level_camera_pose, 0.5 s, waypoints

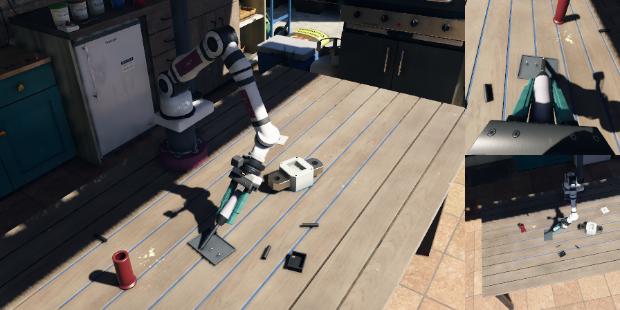R -54 799 896, -49 74 -45, -69 -2 72, 33. Camera 860, -2 56 83, 100 4 0
R486700474451574455431498572033

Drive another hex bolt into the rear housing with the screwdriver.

R486699474451574455430498572000
